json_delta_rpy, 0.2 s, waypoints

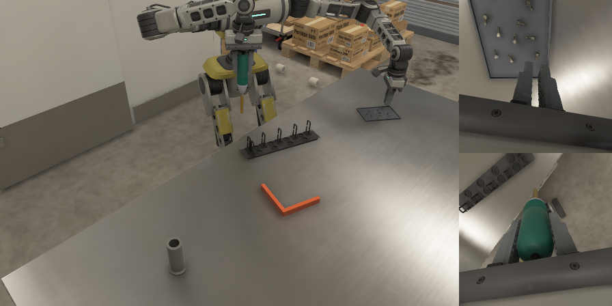R 390 -189 1051, 0 0 -100, -34 -94 0, 36. L 434 452 802, 0 0 -100, -87 50 0, 9. Base. Camera 1400 -678 1590, -72 32 -62, 40 92 0

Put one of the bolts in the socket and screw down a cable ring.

{"right": {"position": {"x": -0.1, "y": 0.0, "z": 1.2}, "grip": 0.24}, "left": {"position": {"x": -1.0, "y": 0.3, "z": -15.4}, "grip": 0.08}}
